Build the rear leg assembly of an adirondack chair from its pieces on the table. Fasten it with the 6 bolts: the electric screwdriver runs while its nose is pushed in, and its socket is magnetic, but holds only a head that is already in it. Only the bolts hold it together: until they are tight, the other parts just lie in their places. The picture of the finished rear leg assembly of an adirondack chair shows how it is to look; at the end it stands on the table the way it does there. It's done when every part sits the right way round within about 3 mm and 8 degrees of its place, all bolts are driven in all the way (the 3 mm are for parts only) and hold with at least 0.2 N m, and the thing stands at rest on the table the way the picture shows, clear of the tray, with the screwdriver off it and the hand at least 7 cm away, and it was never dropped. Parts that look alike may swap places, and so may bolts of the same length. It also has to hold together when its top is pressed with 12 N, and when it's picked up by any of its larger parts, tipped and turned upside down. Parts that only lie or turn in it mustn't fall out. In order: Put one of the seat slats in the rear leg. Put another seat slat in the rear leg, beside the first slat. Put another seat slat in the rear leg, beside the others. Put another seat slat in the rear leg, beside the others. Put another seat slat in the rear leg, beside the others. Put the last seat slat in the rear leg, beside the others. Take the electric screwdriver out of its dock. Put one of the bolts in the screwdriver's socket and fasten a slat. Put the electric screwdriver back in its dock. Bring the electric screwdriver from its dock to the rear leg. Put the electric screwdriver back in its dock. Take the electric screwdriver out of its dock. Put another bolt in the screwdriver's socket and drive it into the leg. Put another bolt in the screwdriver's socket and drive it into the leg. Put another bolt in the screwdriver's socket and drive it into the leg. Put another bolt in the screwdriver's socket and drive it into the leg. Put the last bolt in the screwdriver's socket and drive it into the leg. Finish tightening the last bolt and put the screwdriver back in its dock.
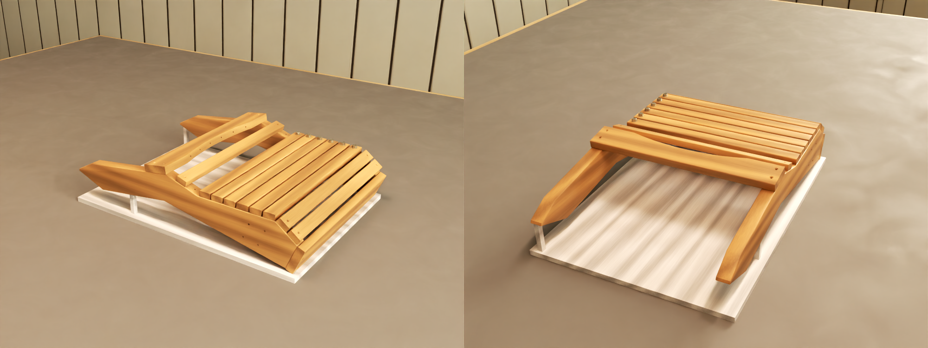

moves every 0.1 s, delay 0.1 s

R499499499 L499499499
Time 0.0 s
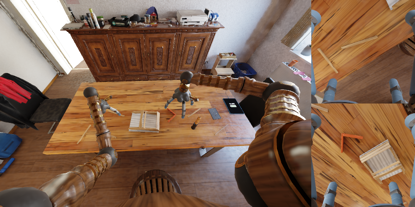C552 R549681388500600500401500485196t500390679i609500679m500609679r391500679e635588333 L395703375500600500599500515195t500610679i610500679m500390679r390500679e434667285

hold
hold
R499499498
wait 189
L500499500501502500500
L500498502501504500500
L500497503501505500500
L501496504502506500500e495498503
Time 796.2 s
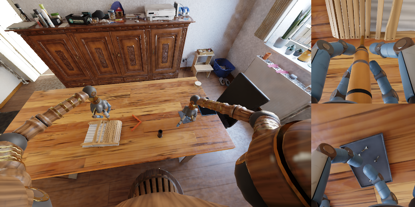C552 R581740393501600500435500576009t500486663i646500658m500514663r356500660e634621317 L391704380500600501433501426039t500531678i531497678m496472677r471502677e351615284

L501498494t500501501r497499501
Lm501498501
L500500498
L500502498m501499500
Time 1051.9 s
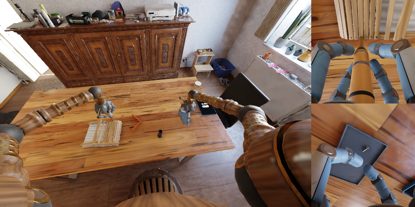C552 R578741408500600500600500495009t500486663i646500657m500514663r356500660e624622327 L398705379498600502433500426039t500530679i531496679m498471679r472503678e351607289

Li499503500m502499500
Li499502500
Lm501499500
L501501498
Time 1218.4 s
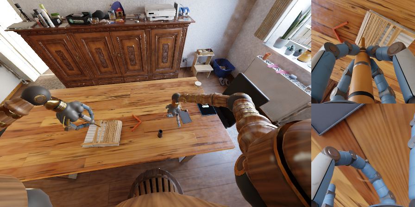C552 R544741399500600501411500454000t500493662i624500674m500508662r384500677e611614341 L400652335524596512471519406023t500522678i523500679m500479678r480501678e331591235

L546500503500501500500t502480488e503504537
L550499503t502480488
L552498503501501500500t502480488
L552498503501501500500t502480488m500528482e511505548
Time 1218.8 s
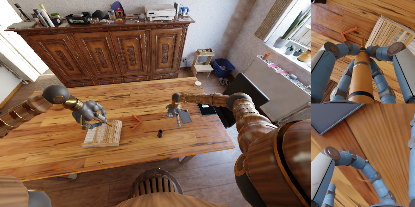C552 R544741399500600500411500454000t500493662i624500674m500508662r384500677e611614341 L420652336523596512470519407023t500522678i523500679m500479678r480501678e333593249

L551498503t502480488
L551498502t502480488
L551498501t502480488
L548497501501501500500t502480488e522504549
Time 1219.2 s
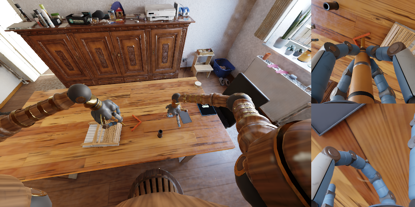C552 R544741399500600500411500454000t500493662i624500674m500508662r384500677e611615341 L442652338523597512469519407023t500521678i523500679m500479678r480501678e338596271

L542498500t502480488
L532499499t502480488
L521499499500501499500t502480488
L511498499t502480488
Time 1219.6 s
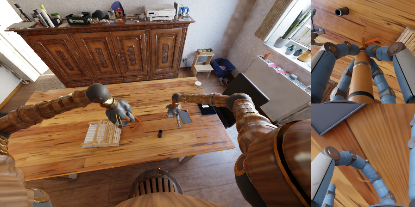C552 R543741399500600500411500454000t500493662i624500674m500508662r384500677e611614341 L458652338523597512468519407023t500521678i523500679m500479678r480501678e347598289

Lt502480488
Lt502480488
Lt502480488
Lt502480488
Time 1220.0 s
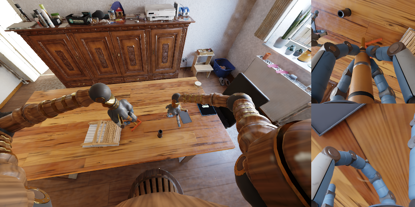C552 R544741399500600501411500454000t500493662i624500674m500508662r384500677e611614341 L460652339523596512468520407023t500521678i523500679m500479678r480501678e349598292

Lt502480488
R500497499t500503498m500494496 L501498499t502480488
R499492498501502500500m500495497 Lt502480488
R498485496501504500500t500502498i506500496m500496497r499500499e503492503 Lt502480488
R496476494500506500500t500502499i508500495m500497498r496500498 Lt502480488
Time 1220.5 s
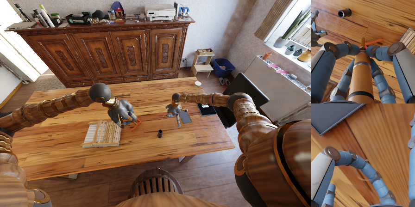C552 R543739399500600501410501456000t500493662i624500674m500508662r384500677e613612341 L460652339523596512468520407023t500521678i523500679m500479678r480501678e349598291

R494468493499508501500i509500494r494500497 Lt502480488
R492463492499511503500i508500494r493500497 Lt502480488
R490461490499515506500i506500496r493500497e518489494 Lt502480488
R488462486498520512500t500501499i506500495m500498498r494500497 Lt502480488e500497502
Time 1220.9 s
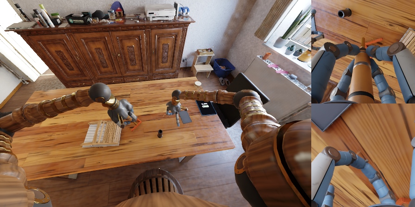C552 R541727396498600501406499467000t500493663i629500671m500508663r379500674e617608340 L460652339523596512468520407023t500521678i523500679m500479678r480501678e349598291

R487464483496524518500i507500495r496500497 Lt502480488
R485468480493528525500r497500498 Lt502480488
R483471479489530530500i505500496r497500498 Lt502480488
R482472478485530532500i504500497e525539443 Lt502480488
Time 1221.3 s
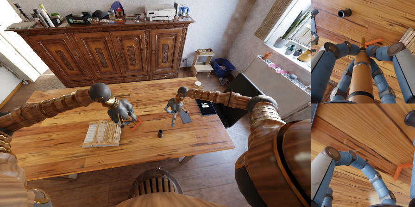C552 R534711389473596501404473502000t500493663i633500668m500508662r372500671e632610328 L460652339524596512468520407023t500521678i523500679m500479678r480501678e349597292

R481473477482529532500r498500499 Lt502480488
R480476477479528532500i504500497 Lt502480488
R478478476475525533500r499500499 Lt502480488
R478480477472522532500e485548451 Lt502480488
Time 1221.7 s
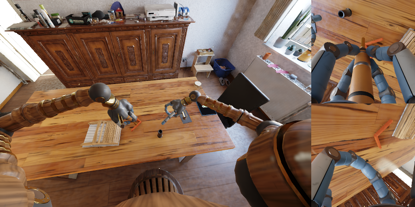C552 R524699379433574499437443552000t500493662i635500667m500508662r369500669e639628303 L460652339523596512468520407023t500521678i523500679m500479678r480501678e348598292

R478483477469519531500 Lt502480488
R476486476467515530500 Lt502480489
R475488476467512529500e469539467 Lt502480489
R474491479469508526500r499500500 Lt502480488
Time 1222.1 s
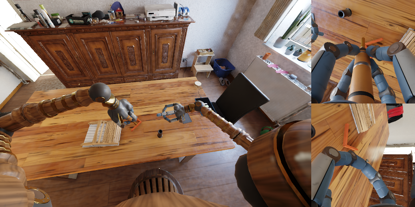C552 R514690369407536498482458589000t500493662i636500666m500508662r369500669e632647282 L460652339523596512468520407023t500521678i523500679m500479678r480501678e348598292

R474493483474504522500 Lt502480488
R475495487481501516500 Lt502480488
R480497490488500510500 Lt502480488
R486499494494500505500r500500499 Lt502480488
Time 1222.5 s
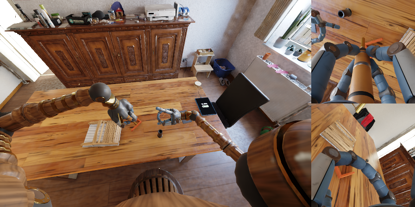C552 R503685362400504498498494600000t500493662i636500666m500508662r368500669e620659273 L460652339523596512468520407023t500521678i523500679m500479678r480501678e348598292

R492499497r499500499 Lt502480488
Rr500500499 Lt502480488
Lt502480489
R500500499 Lt502480489
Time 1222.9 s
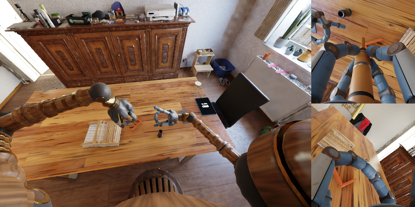C552 R499685361400499498498499600000t500493662i636500666m500508662r369500668e617661272 L460652339523596512468520407023t500521678i523500679m500479678r480501678e349598292

Lt502480488
Lt502480488
L504499501t502480488
L510499505t502480488
L520499510500499500500t502480488
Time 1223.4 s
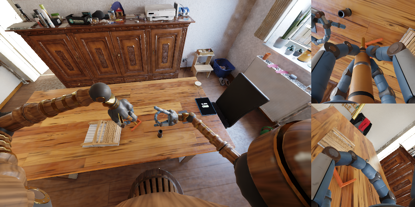C552 R499685361400500498498499600000t500493662i636500666m500508662r369500668e617661272 L461652340523596512468520407023t500521679i523500679m500479678r480501678e349598293

L531498515t502480488
L538498518t502480488
L539498519500499500500t502480489e532498538
L534498516t502480489
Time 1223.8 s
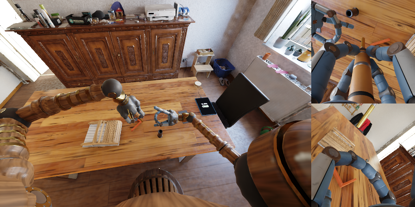C552 R498685361400500498498499600000t500493662i636500666m500508662r369500668e617661272 L473652346523597512468519407023t500521679i523500679m500479678r480501678e359599306

L528498514t502480488
L523498511t502480488
L520499509t502480488
L515499506t502480488
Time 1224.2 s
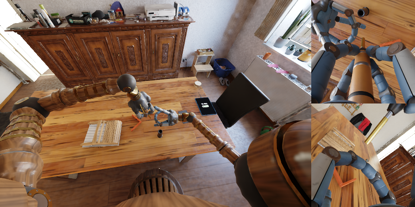C552 R498685360400499498498499600000t500493662i636500666m500508662r369500668e617661272 L486652353523597512469519407023t500521679i523500679m500479678r480501678e371598318

L509499504t502480488e508498506
L504498502t502480489
Lt502480489
L499499498t502480488
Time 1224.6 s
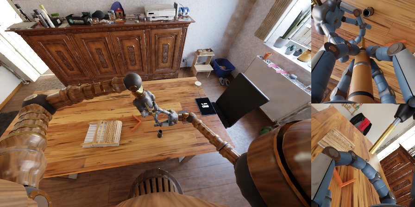C552 R498686360400499498498499600000t500493662i636500666m500508662r369500668e617661272 L491652356523597512469519407023t500521679i523500679m500479678r480501678e375598322

Lt502480488
Lt502480488
Lt502480489
Lt502480489
Lt502480488
Lt502480488
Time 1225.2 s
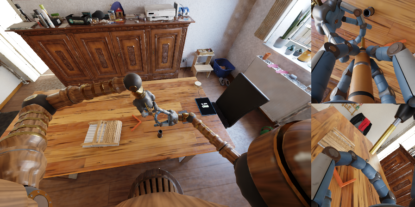C552 R498686360400500498498499600000t500493662i636500666m500508662r369500668e617661272 L491652356523596512469519407023t500521679i523500679m500479678r480501678e375598322

Lt502480488
Lt502480489
Lt502480489
Lt502480489
Lt502480488
Lt502480488
Lt502480488
Lt502480489
Lt502480489
Lt502480489
Lt502480488
Lt502480488
Lt502480488
Lt502480489
Lt502480489
Lt502480489
Lt502480489
Lt502480488
Lt502480488
Lt502480488
Lt502480489
Lt502480489
Lt502480489
R499497498 Lt502480488
R499496498501500499500 Lt502480488
R498494497501500497500 Lt502480488
R498493496501500497500 Lt502480488
R499493496501500497500e509495504 Lt502480489
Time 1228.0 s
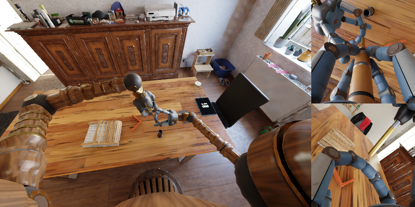C552 R498684360400502498498498600000t500493662i636500666m500508662r369500668e618660272 L491652356523596512469519407023t500521679i523500679m500479678r480501678e375598322

R499494497 Lt502480489
R498496498 Lt502480488
R499497499501500500500 Lt502480488
R499497499 Lt502480488
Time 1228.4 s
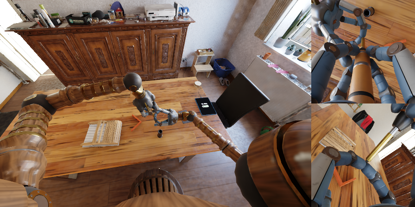C552 R497682359400504498498497600000t500493662i636500666m500508662r369500668e621658273 L491652356523596512469519407023t500521679i523500679m500479678r480501678e375598322

R499497498 Lt502480488
R499497498 Lt502480488
R499497498 Lt502480488
R499497499 Lt502480488
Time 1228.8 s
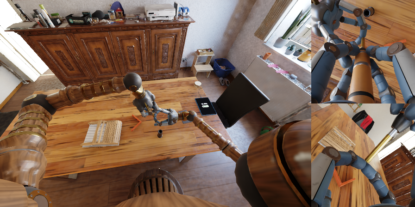C552 R497681359400504498498497600000t500493662i636500666m500508662r369500668e621658273 L491652356523596512469519407023t500521679i523500679m500479678r480501678e375598322

R500498499m501497498 Lt502480488
Lt502480489
R500500498 Lt502480488
R500499498 Lt502480488
R499497498 Lt502480488
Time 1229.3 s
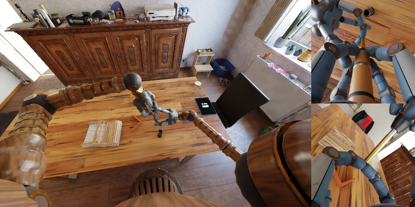C552 R497681359400504498498497600000t500493662i636500666m500508662r369500668e621658272 L491652356523596512469519407023t500521679i523500679m500479678r480501678e375598322

R499496498 Lt502480488
Lt502480488
R499499498 Lt502480489i467501479
R499502499 Lt502480489
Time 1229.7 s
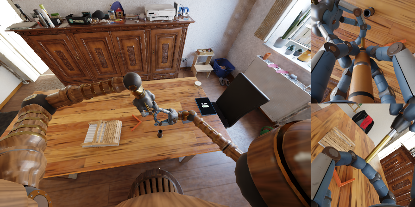C552 R497680359400504498498497600000t500493662i636500666m500508663r369500668e621658272 L491652356523596512469519407023t500521679i523500679m500479678r480501678e375598322

R500503500500494500500 Lt502480488i466501478
R500501500499487499500e497493536 Lt502480488
R499499500499488499500 Lt502480488
R499496500 Lt502480488
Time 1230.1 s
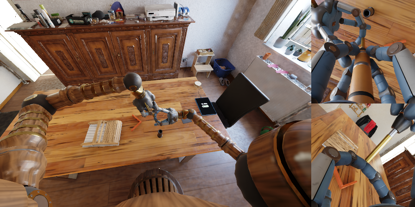C552 R498681359401505488488497599000t500493662i636500666m500508662r369500668e620657280 L491652356523597512469519407023t500521679i523500679m500479678r480501678e375598322

R499495498 Lt502480488
R498495496 Lt502480488
R498498498 Lt502480488
R500502500 Lt502480488
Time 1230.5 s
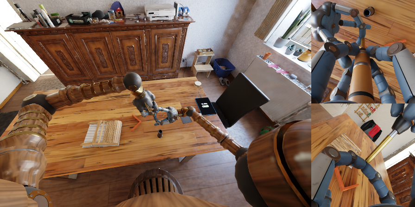C552 R497680359401505484484498599000t500493662i636500666m500508662r369500668e620656282 L491652356523596512469519407023t500521679i523500679m500479678r480501678e375598322

R500503500500494500500 Lt502480488
R499501501500486500500 Lt502480488
R498498501500488500500 Lt502480488i466500478
R498496500500495500500e498492519 Lt502480488
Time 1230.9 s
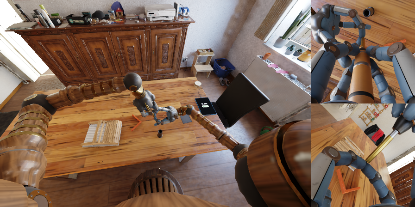C552 R497681359404504474474498597000t500493662i636500666m500508662r369500668e618655290 L491652356523597512469519407023t500521679i523500679m500479678r480501678e375598322

R499495497 Lt502480488
Rm501497498 Lt502480488
R499499498 Lt502480488
R500502500 Lt502480488
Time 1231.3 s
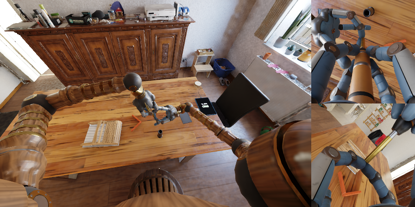C552 R497681359405504470470498595000t500493662i636500666m500508662r369500668e618653293 L491652356523596512469519407023t500521679i523500679m500479678r480501678e375598321

R500503501500494499500 Lt502480488
R499502501500486499500 Lt502480488i466501478
R498498500500487499500 Lt502480488
R497495499 Lt502480488
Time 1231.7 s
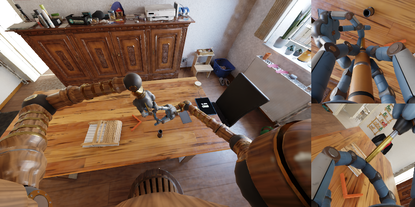C552 R498682359408505460460498592000t500493662i636500666m500508662r369500668e615651301 L491652356523597512469519407023t500521679i523500679m500479678r480501678e375598322

R498495497 Lt502480488
Lt502480488
R500499497 Lt502480488
R500502500 Lt502480488
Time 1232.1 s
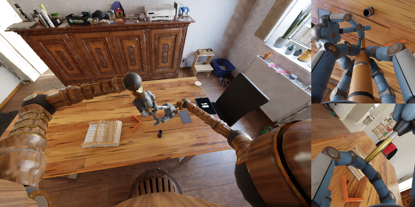C552 R497681359410505456456498590000t500493662i636500666m500508662r369500668e615650304 L491652356523597512469519407023t500521679i523500679m500479678r480501678e375598322

R500503501500494500500 Lt502480488
R499501501499487500500 Lt502480488
R498498500499488499500 Lt502480488
R497495499500494500500 Lt502480488
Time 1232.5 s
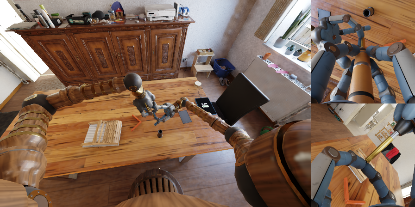C552 R498682359415505448447499585000t500493662i636500666m500508662r369500668e611648311 L491652356523597512469519407023t500521679i523500679m500479678r480501678e375598322

R498495497 Lt502480488
Re500497505 Lt502480488
R500499498 Lt502480488
R501502500 Lt502480488
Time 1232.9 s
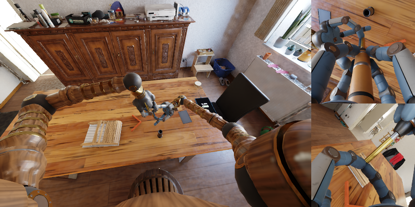C552 R497680359418505443443499582000t500493662i636500666m500508662r369500668e610646315 L491652356523597512469519407023t500521679i523500679m500479678r480501678e375598322

R500503500500494499500 Lt502480488
R499501500500487499500 Lt502480488
R498498500500488499500 Lt502480488
R497496499 Lt502480488
